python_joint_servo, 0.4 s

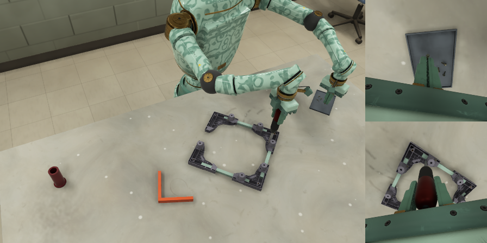R joints 88 17 -54 66 121 -147 -154, 626 -162 179, 0 -1 -100, 95 -31 0, 32. L joints 91 26 -90 57 113 -97 154, 642 232 38, 0 0 -100, -100 -5 0, 2. Torso joints 235. Base. Camera 1024 -966 1086, -51 42 -75, 63 78 0
right.servo_j([1.537, 0.300, -0.939, 1.151, 2.116, -2.559, -2.688])
right.gripper.move(0.032)
left.servo_j([1.595, 0.462, -1.566, 1.000, 1.979, -1.688, 2.681])
left.gripper.move(0.002)
torso.move(0.235)
base.move(0.000, 0.000, 0.000)

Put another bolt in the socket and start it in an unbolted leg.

right.servo_j([1.531, 0.299, -0.936, 1.150, 2.107, -2.557, -2.693])
right.gripper.move(0.000)
left.servo_j([1.640, 0.474, -1.560, 1.027, 2.027, -1.751, 2.719])
left.gripper.move(0.000)
